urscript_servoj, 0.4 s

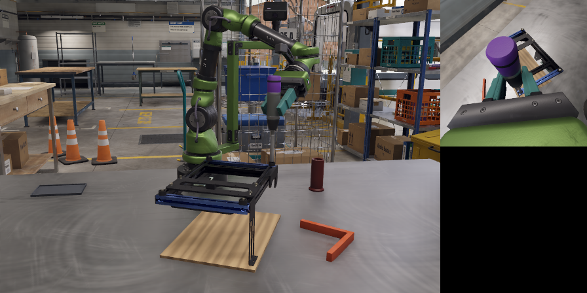R joints -19 5 -13 110 -83 97 -94, 341 -135 289, -1 -82 -58, -100 3 -1, 35. Camera 859 -1052 431, -58 78 -22, 80 60 0
servoj([-0.3301, 0.0887, -0.2184, 1.9267, -1.4566, 1.6966, -1.6376])
rq_move(160)

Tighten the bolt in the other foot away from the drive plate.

servoj([-0.3345, 0.0545, -0.2210, 1.9041, -1.4835, 1.7678, -1.6993])
rq_move(254)
